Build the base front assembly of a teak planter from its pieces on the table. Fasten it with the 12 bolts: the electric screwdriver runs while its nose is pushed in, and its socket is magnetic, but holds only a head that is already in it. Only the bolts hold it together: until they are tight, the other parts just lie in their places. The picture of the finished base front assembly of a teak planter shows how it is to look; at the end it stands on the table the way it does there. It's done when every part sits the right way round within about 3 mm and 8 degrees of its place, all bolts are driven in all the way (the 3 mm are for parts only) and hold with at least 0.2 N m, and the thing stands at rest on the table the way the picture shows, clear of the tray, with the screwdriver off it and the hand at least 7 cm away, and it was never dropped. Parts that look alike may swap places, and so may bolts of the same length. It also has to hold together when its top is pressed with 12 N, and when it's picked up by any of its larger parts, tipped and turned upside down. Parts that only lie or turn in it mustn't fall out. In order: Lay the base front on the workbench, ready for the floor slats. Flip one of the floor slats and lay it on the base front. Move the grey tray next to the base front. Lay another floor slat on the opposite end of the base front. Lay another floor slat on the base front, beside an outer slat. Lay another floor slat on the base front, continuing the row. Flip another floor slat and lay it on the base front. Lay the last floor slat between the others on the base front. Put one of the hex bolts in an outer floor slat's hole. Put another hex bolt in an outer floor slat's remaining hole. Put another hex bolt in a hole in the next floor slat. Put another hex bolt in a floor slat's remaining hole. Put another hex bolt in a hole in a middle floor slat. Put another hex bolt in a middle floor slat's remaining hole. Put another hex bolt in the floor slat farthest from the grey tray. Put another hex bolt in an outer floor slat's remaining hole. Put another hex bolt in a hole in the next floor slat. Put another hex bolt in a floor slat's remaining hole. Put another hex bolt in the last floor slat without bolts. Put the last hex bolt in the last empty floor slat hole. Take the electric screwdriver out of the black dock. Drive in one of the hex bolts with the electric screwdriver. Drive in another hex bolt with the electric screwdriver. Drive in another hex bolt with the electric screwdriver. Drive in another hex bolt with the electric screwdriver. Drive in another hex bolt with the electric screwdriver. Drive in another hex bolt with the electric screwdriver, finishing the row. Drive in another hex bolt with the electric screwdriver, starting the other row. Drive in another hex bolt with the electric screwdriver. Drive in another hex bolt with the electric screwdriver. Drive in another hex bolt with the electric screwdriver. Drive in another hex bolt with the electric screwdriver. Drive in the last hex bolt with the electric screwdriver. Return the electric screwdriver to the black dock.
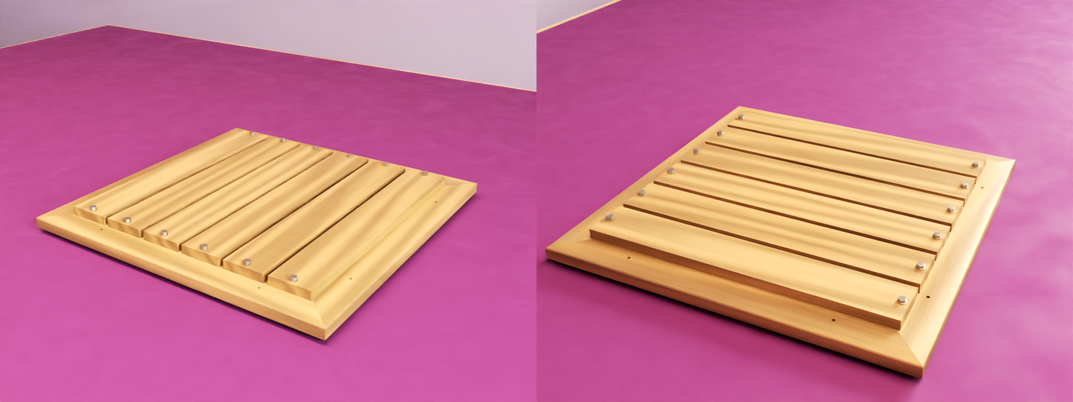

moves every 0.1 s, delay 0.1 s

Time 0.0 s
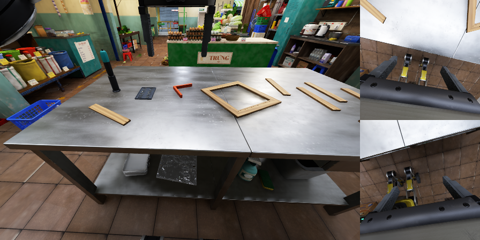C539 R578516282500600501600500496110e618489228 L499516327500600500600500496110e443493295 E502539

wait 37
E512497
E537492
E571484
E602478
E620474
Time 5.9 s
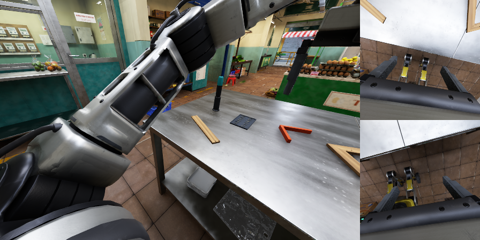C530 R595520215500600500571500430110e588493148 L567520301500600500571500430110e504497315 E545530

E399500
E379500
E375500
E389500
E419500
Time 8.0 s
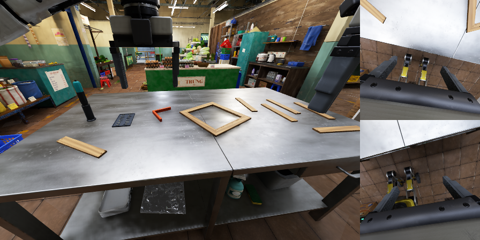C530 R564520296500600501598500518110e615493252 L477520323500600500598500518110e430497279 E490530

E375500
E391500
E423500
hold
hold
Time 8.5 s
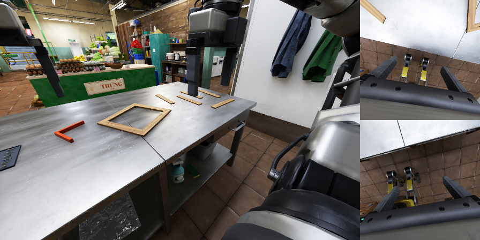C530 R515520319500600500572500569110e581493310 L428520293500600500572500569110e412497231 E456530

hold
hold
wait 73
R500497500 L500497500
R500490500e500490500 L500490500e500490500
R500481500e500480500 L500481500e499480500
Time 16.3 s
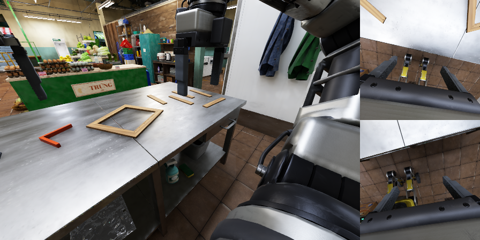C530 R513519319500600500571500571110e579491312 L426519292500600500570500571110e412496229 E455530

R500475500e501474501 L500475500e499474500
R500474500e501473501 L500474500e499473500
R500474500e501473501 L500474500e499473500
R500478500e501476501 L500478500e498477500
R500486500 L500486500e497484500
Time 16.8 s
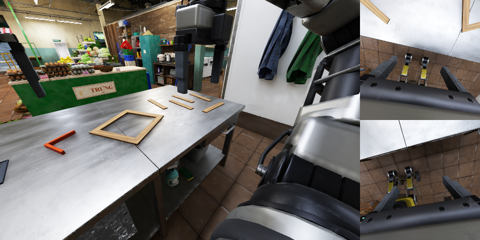C530 R513519319500600500570500571110e579491312 L426518292500600500570500571110e412495229 E455530

R500495500
hold
hold
hold
hold
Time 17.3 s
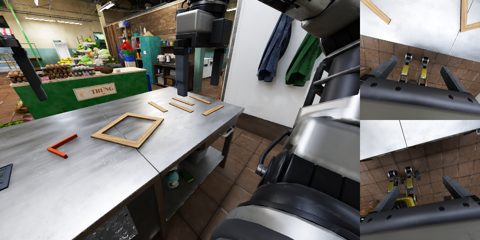C530 R513520319500600500571500571110e579493312 L426520292500600500570500571110e412497229 E455530

hold
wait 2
R502501502500501501500
R505502505500503501500
R507503509499505502500e508507500
R509505511499506503500
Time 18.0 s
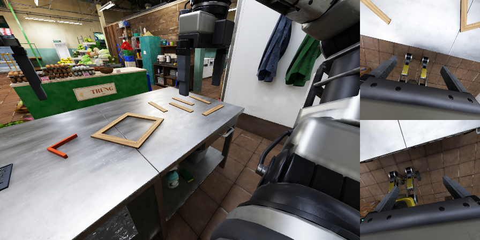C530 R514521321498600500573502568110e581495312 L426520292500600500571500571110e412497229 E455530

R512508513499507503500e513513499
R514510515498508503500e514516498
R514512516498508504500e515519499
R514516516497508505500e515523501
R513519516496508505500e514526503
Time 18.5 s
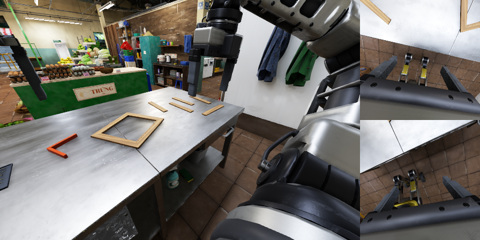C530 R521527329490599497582510557110e589505312 L426520292500600500570500571110e412497229 E455530

R511522517496508505500e511529505
R508525516495507504500e508531506
R504529514495506504500e505532508
R499530512495504503500
R493531510495502503500
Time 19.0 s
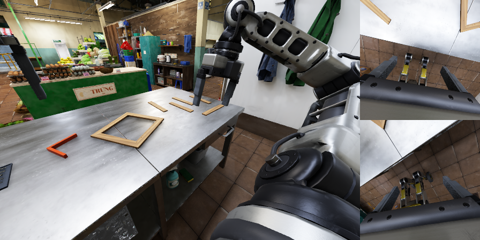C530 R525539337482598490586521546110e592518315 L426520292500600500570500571110e412497229 E455530

R488532508495501502500e492531515
R483531506496499501500
R478529503497497500500e483527518
R474527500498495499500e479524519
R471524499500494498500e476519519 L500500500e501501501
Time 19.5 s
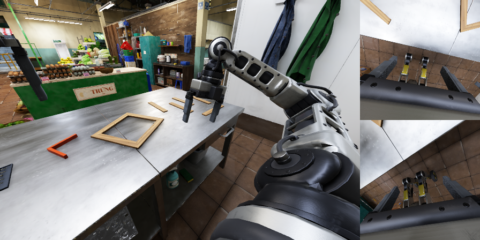C530 R516556340480596482585527546110e587535323 L426521292500600500571500571110e411498229 E455530

R470520497502493498500e474513518
R468516496503492497500e470509520
R468513495504492496500e470502518
R473512495505493496500e473500514
R475509495506493496500e474497512
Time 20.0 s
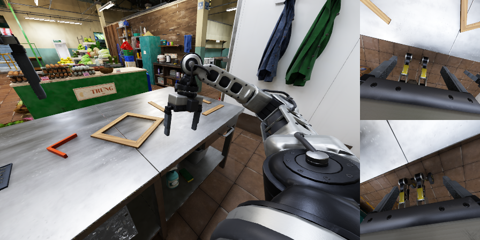C530 R500564338488598484580519557110e573540333 L426519292500600500570500571110e412497229 E455530

R477507495506493496500e475495511
R480505496507493496500e478493509
R484503498507495496500
R487502497506496497500e484492505
R489503498505496497500
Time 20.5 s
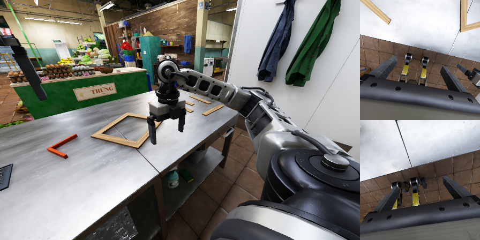C530 R489569335497600496573505568110e558539339 L426520292500600500571500571110e411498229 E455530

R491501499504497498500e490493503
R495501499503498499500 Le503503501
R498500500e498496501
R499500500
R499498500500500500500
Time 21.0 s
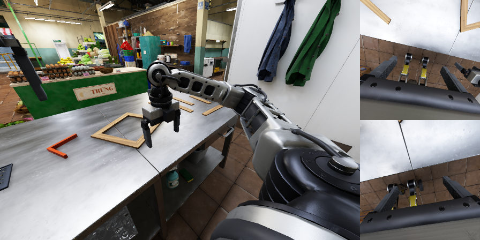C530 R486569335499600500571500571110e555536339 L426520292500600500571500571110e411497229 E455530

hold
hold
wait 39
B501500501
R499500500 L499500499 B510500505
R496501500500499500500 L497500497500499500500 B524500511
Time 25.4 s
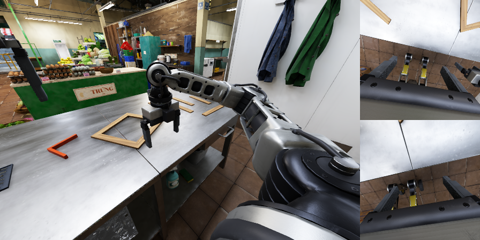C530 R486569335500600500571500571110e555536339 L426520292500600500570500571110e411497229 E455530

R491501500500498500500 L493501496500498500500 B538501517
R489501499500497500500 L492502496500497499500 B542501519
R493500499 L495501496 B536500517
R500500500500500500500 L501499499500500500500 B521500510
R507499500500502500500 L506498503500502501500
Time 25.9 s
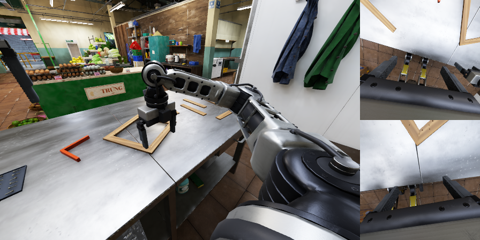C530 R483569335500600501568500573110e552536340 L424521290501600500568499573110e409498227 E455530

R511499500500502500500 L508498505500503501500
R509499501500502500500 L506499504
R505501502 L503501504
R501501500
L500500500
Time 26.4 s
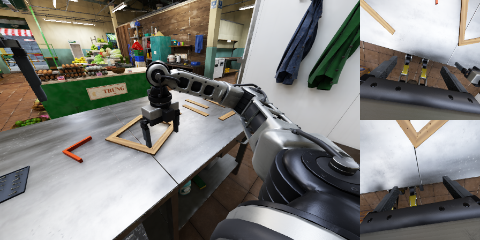C530 R486569335500600500571500571110e555536339 L426520292500600500570500571110e411498229 E455530

hold
hold
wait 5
R500500500500500500460
R500500502500501500460
R499500504500503500463
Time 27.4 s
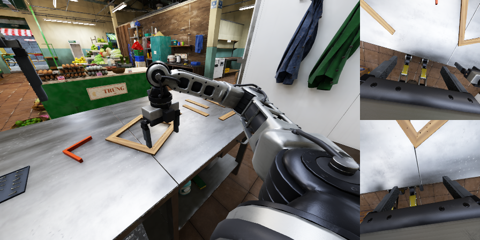C530 R486569335500600500571500571084e555536339 L426520292500600500570500571110e411497229 E455530

R498501509500507500500
R497502515500511500500
R496503519500514500500
R495503522500517500500
R495503523500517500500
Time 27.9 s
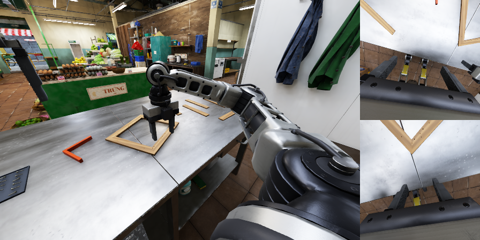C530 R485570342500600500582500557062e553537340 L426520292500600500570500571110e411497229 E455530

R495504523500517500500
R495504523501517500500
R495503523501517500500
R495503523501517500500
R495503523500518501500
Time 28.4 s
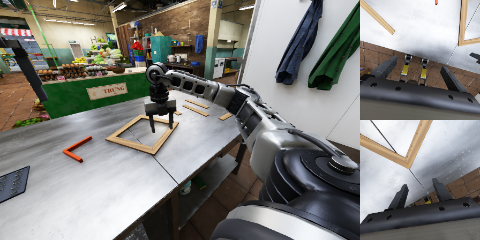C530 R482572353500600500595500531062e550537340 L426520292500600500570500571110e411497229 E455530

R495503523500518501500
R495502524500517500500
R495502524501517500500
R495503523501517500500
R495503523500517500500
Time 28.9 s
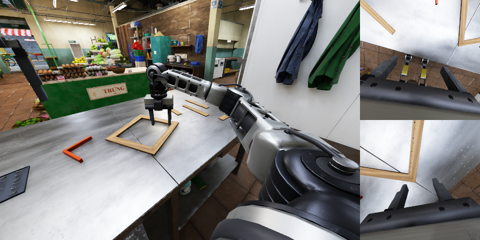C530 R480573366500600500600500499062e545537341 L426520292500600500570500571110e411497229 E455530

R495503523500517500500
R495502521501516500500
R496502519501514500500
R497502514501510500500
R498502509500506500500
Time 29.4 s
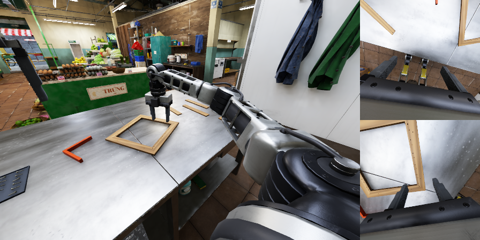C530 R477575378500600500595500467062e536536341 L426520292500600500570500571110e411497229 E455530

hold
hold
R500500500501500500500
hold
hold
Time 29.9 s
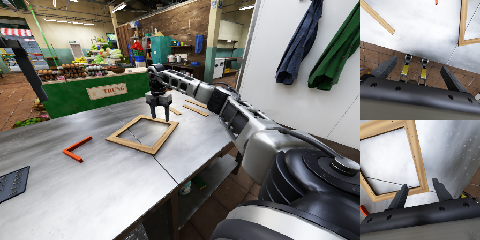C530 R477575380500600500593500464062e536536341 L426520292500600500570500571110e411497229 E455530

hold
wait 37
R501503501
R502508503
R503517507
R504526510
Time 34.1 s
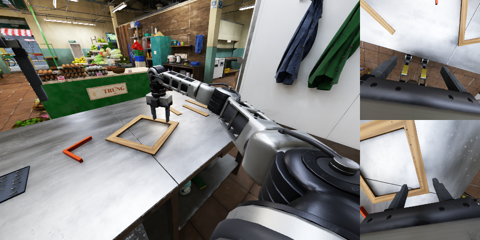C530 R477578381500600501593500464062e536538341 L426520292500600500570500571110e411497229 E455530

R506533512
R507536514
R506534513
R505530511
R504521508
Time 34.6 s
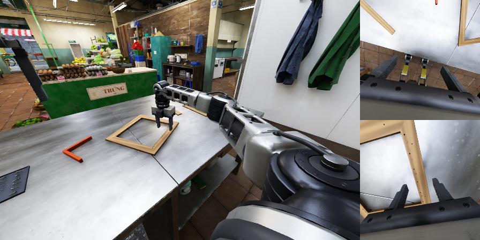C530 R480596388500600500593500464062e535544341 L426520292500600500570500571110e411497229 E455530

R502512505
hold
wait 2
R501500500
hold
hold
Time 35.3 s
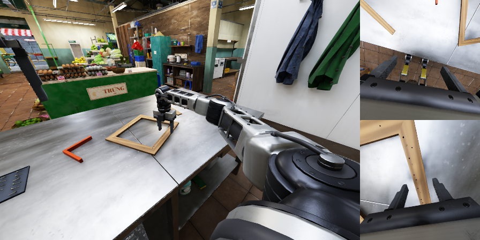C530 R481599389500600501593500464062e535545341 L426520292500600500570500571110e411497229 E455530

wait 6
R500502500
R499505500
R499509500
R500512500
R500514500
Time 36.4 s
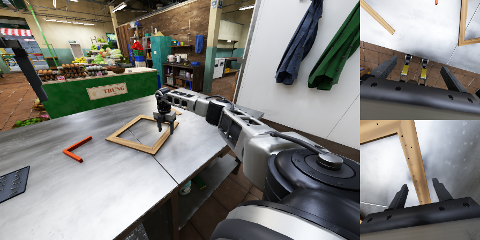C530 R481602389500600501593500464062e535546340 L426520292500600500570500571110e411497229 E455530

R500514500
R500513500
R500510500
R500506500
R500503500
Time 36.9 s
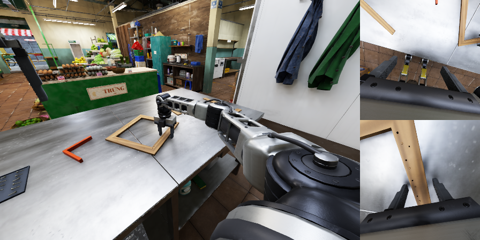C530 R481608389500600501593500464062e534549340 L426520292500600500570500571110e411497229 E455530

hold
hold
R500499500500500500460
R500499500500500500460
R500500500500500500460
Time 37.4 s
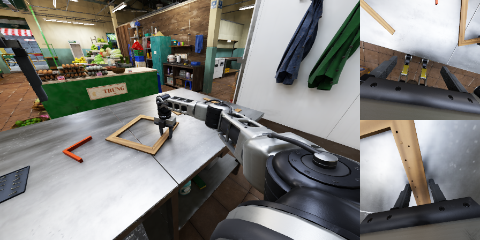C530 R481609389500600501593500464036e534549340 L426520292500600500570500571110e411497229 E455530

R500500500500500500490
R500500500500500500490
R500500500500500500490
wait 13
R500499500
R500497500
R500493500
R500486500
R501481499500501501500
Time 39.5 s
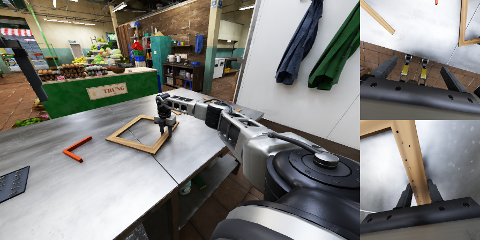C530 R481606389501600500593499464037e534548340 L426520292500600500570500571110e411497229 E455530

R504479497501502502500
R511482492501504503500
R521489485500506502500
R529494478500508501500
R533497475500509501500
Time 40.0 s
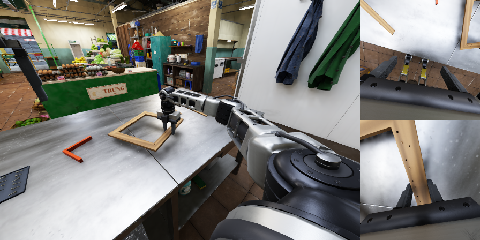C530 R488599384500600501590500457037e543546340 L426520292500600500570500571110e411497229 E455530

R534498475500509502500
R535499474500509502500
R534499474500510501500
R534500473500510501500
R534501474500510501500
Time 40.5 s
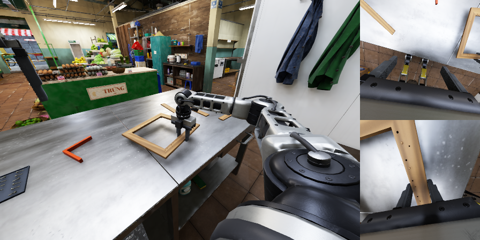C530 R508599369500600501580501440037e571543333 L426520292500600500570500571110e411497229 E455530

R535502474500510501500
R534502474500510501500
R532503476500510501500
R527505480500508501500
R518510487500505501500
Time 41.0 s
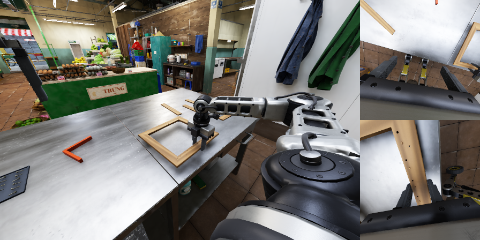C530 R525601356499600501568501427037e589536322 L426520292500600500570500571110e411497229 E455530

R510514493501503501500
R504514497
R501511499
R500509499500500500500
R501506499
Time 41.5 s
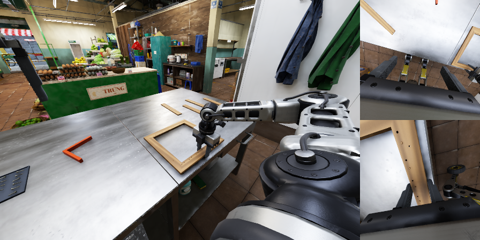C530 R528608354498600502567503425037e591535320 L426520292500600500570500571110e411497229 E455530

R501503499
R500501500
R500501500
hold
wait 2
R500500500499500500521
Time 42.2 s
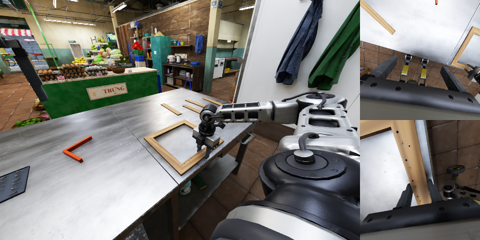C530 R528608354499600502567502425037e590535320 L426520292500600500570500571110e411498229 E455530

R500501500499500499500
hold
hold
hold
R500500500
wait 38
E503501
E519503
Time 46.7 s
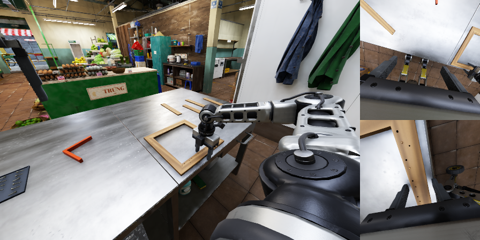C530 R528609354500600501567501425058e590535321 L426520292500600500570500571110e411497229 E455530

E547506
E580510
E612514
E635517
E649519
